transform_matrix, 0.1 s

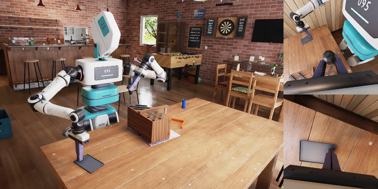R 456 -372 778, -1 0 -100, -98 -21 1, 2. L 302 92 1079, -14 -56 -82, -97 25 0, 34. Base. Camera 1385 -744 1457, -72 63 -30, 65 76 4
right matrix: 0.210 -0.978 -0.011 0.456 -0.978 -0.210 -0.004 -0.372 0.002 0.012 -1.000 0.778; gripper: 0.002
left matrix: -0.210 -0.967 -0.143 0.302 -0.792 0.254 -0.555 0.092 0.573 -0.003 -0.819 1.079; gripper: 0.034
base: 0.000 0.000 0.000

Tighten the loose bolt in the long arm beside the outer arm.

right matrix: 0.211 -0.977 -0.002 0.458 -0.977 -0.211 0.000 -0.371 0.000 0.002 -1.000 0.773; gripper: 0.000
left matrix: -0.209 -0.967 -0.144 0.304 -0.792 0.254 -0.554 0.092 0.573 -0.002 -0.820 1.073; gripper: 0.024
